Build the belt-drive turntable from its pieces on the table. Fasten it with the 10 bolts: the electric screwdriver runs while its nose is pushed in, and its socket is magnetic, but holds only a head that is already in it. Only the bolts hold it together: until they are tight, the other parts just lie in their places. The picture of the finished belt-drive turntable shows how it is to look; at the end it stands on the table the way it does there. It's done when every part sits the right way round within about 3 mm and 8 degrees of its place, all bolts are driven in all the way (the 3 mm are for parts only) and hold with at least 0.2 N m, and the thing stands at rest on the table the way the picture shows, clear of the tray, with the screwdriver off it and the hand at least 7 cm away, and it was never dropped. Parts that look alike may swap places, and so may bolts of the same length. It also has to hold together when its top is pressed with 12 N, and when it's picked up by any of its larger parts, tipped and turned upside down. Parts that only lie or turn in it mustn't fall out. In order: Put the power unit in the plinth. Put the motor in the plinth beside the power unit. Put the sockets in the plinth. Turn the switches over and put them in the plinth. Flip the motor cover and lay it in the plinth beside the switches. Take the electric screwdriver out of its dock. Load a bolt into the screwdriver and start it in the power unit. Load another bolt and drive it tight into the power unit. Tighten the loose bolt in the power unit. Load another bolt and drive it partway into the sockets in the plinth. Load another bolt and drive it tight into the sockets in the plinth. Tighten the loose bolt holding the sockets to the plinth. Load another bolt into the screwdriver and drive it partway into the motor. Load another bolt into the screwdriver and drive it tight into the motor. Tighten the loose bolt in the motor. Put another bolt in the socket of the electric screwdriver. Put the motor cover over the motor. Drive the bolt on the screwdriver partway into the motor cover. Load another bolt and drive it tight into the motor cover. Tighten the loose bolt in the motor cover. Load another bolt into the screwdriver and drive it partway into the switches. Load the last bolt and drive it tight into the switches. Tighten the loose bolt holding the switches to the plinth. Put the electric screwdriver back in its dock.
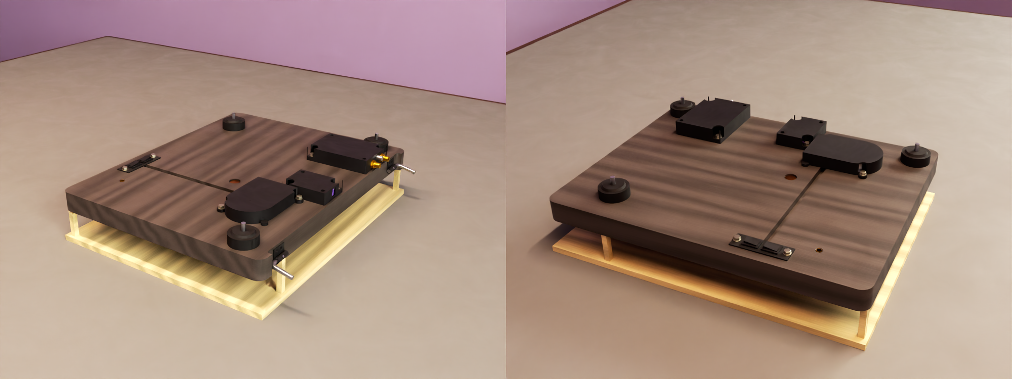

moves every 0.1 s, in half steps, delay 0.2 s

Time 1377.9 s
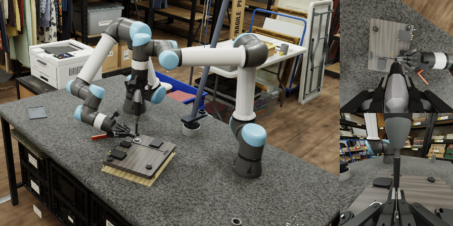C526 R474729643595522476476498403001 L477681642500600499403500523032

L503496500
L504496498
L501498498
L497498497
L497498500
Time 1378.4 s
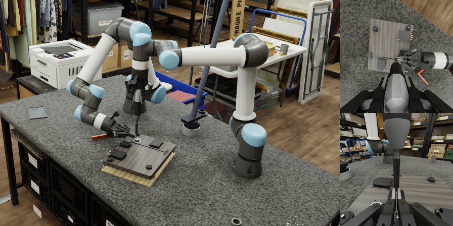C526 R474729643595522477476498403001 L477681642499600499403499524032

L499496502
L500496503
L502496501
hold
L503496500
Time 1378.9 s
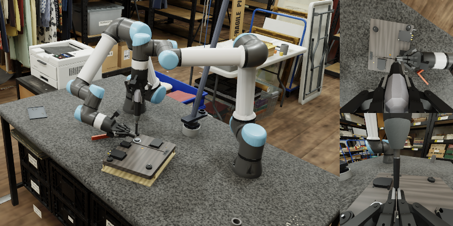C526 R474729643595522477476498403001 L477681642500600499403500524032

L501498498
L498498499
hold
L499498502
hold
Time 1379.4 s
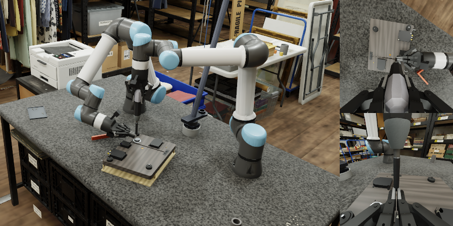C526 R474729643595522477476498403001 L477681642499600499403500524032

hold
hold
hold
L500498500502514501500
L500498500502534501500
L500498500502548501500
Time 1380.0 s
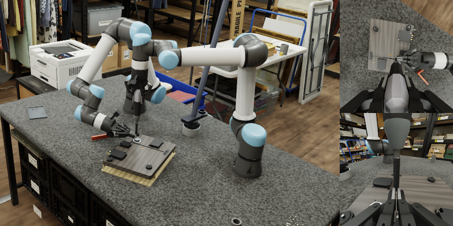C526 R474729643595522477476498403001 L477681642500600499403500524032

L499498502500552500500
L499500502500546500500
L500500500502538501500
L498500499502516501500
L498498499502490501500
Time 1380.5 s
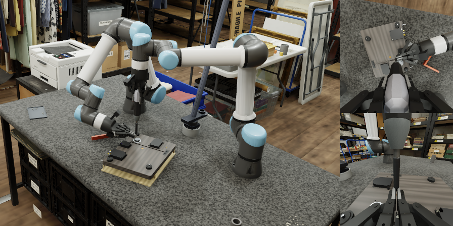C526 R474729643595522477476499403002 L477681643500600499420500560032

L498500499502484501500
hold
hold
R500498500500500500500
hold
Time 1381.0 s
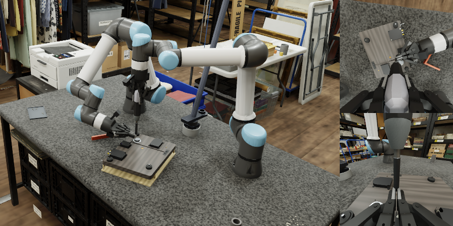C526 R474729643595522477476499403002 L476681642500600500421500561032

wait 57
R503500500500500500514
hold
R500500500 L499498502
R498500499500500500487
R500500500 L501494498
L501486498498500499500
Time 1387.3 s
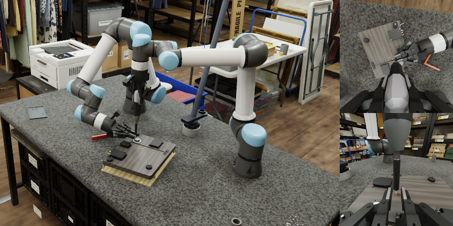C526 R474729643595523477476499403020 L476681642499600500421499561032

L500478500
L499466502
L502462501
L500468500
L500476500
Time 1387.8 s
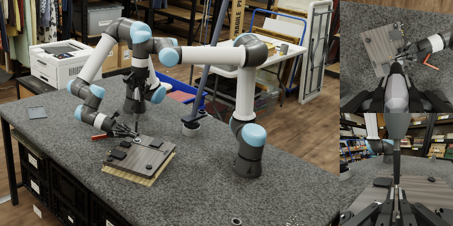C526 R474729643595523477476499403007 L476678642499600499421500561032

hold
hold
hold
hold
hold
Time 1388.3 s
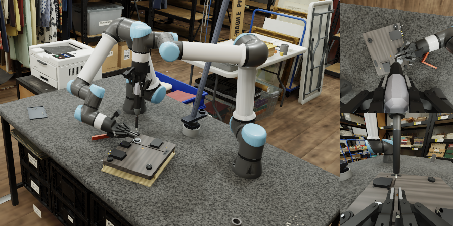C526 R474729643595523477476499403007 L477672642499600499421500561032

hold
hold
hold
hold
hold
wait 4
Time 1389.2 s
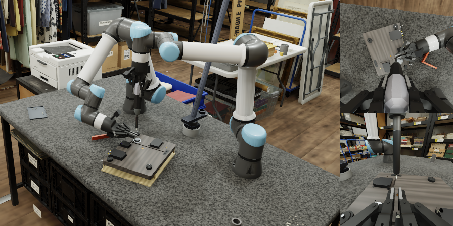C526 R474729643595523477476499403007 L477672642499600499421500561032

hold
hold
hold
hold
hold
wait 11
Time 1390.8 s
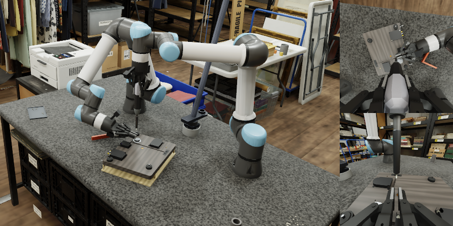C526 R474729643595523477476499403007 L477672642499600499421500561032

hold
hold
hold
hold
hold
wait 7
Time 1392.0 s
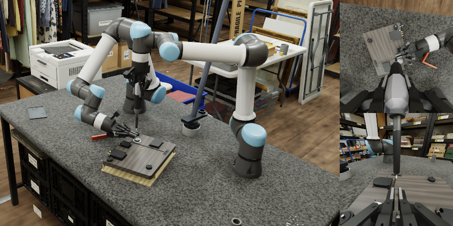C526 R474729643595523477476499403007 L477672642499600499421500561032

hold
hold
hold
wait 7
L503496497
R497500500 L511498491500498500500
